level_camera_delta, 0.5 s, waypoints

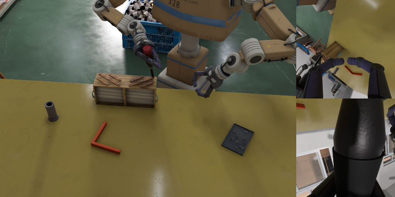R 23 746 948, 28 16 -95, 94 -23 24, 0, tips 0 24 143, 0 31 158. L 214 863 945, -57 79 24, 38 51 -77, 6, tips 0 12 129, 0 -11 129. Base. Camera 1781, 1 70 71, 100 -1 0

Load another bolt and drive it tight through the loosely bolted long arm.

R486509481517499489500t505536462i495438478 L586546439524425454501t500500501i500499502 B500500500
